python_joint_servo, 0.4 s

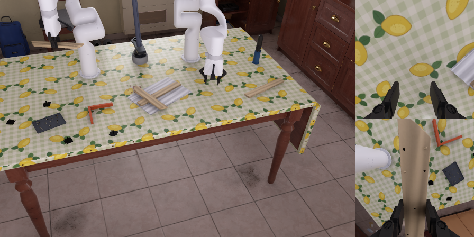R joints 9 -62 -27 140 -24 99 -78, 224 -483 1083, 1 -1 -100, 94 -35 1, 39. L joints 16 1 -13 140 1 38 -23, 468 304 856, 0 0 -100, -43 -90 0, 58. Camera 1942 -414 1961, -72 25 -65, 31 95 3
right.servo_j([0.153, -1.086, -0.470, 2.435, -0.425, 1.723, -1.365])
right.gripper.move(0.039)
left.servo_j([0.279, 0.016, -0.219, 2.447, 0.017, 0.671, -0.393])
left.gripper.move(0.058)

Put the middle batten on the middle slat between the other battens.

right.servo_j([0.316, -1.030, -0.322, 2.327, -0.280, 1.811, -1.459])
right.gripper.move(0.028)
left.servo_j([0.142, 0.079, -0.315, 2.383, 0.045, 0.678, -0.888])
